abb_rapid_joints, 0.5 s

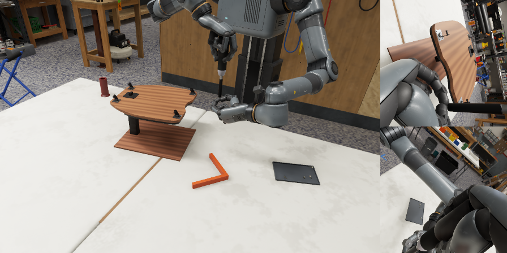R joints 69 24 -49 97 90 -73 -25, 485 159 1134, -1 10 -100, -22 97 9, 17, tips 10 30 122, 25 66 124, 6 60 124, -14 43 57. L joints 8 35 -5 92 109 -83 39, 480 158 979, -50 -86 7, -70 45 55, 0, tips 17 -40 107, 24 -51 109, 6 -44 66, -13 -41 59. Torso joints 740. Base. Camera 1197 638 1406, -64 -55 -54, -66 75 2
T_ROB_R: MoveAbsJ [68.7,24.0,-48.7,97.0,90.5,-72.5,-25.2], vmax, fine, tool0;
T_ROB_R: g_MoveTo 16.7;
T_ROB_R: Set_thumb [10.0,29.9,122.3];
T_ROB_R: Set_index [25.2,65.6,123.6];
T_ROB_R: Set_middle [5.6,60.5,123.5];
T_ROB_R: Set_ring [-13.5,42.7,56.7];
T_ROB_L: MoveAbsJ [8.5,34.9,-4.5,91.6,108.5,-83.4,39.0], vmax, fine, tool0;
T_ROB_L: g_MoveTo 0.0;
T_ROB_L: Set_thumb [16.9,-39.9,107.1];
T_ROB_L: Set_index [24.3,-50.7,109.0];
T_ROB_L: Set_middle [5.6,-43.8,66.4];
T_ROB_L: Set_ring [-13.4,-41.5,59.2];
Set_torso [740.0];
Set_base [0.0,0.0,0.0];

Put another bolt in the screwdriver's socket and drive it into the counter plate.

T_ROB_R: MoveAbsJ [72.8,17.5,-46.2,83.0,101.8,-84.1,-49.0], vmax, fine, tool0;
T_ROB_R: g_MoveTo 1.9;
T_ROB_R: Set_thumb [18.0,61.8,109.3];
T_ROB_R: Set_index [23.2,46.3,116.0];
T_ROB_R: Set_middle [5.6,46.2,116.4];
T_ROB_R: Set_ring [-13.3,42.1,56.9];
T_ROB_L: MoveAbsJ [8.4,34.9,-4.5,91.7,108.5,-83.4,39.0], vmax, fine, tool0;
T_ROB_L: g_MoveTo 0.1;
T_ROB_L: Set_thumb [18.1,-43.5,105.4];
T_ROB_L: Set_index [24.3,-47.6,106.3];
T_ROB_L: Set_middle [5.6,-43.8,66.3];
T_ROB_L: Set_ring [-13.2,-41.5,59.4];
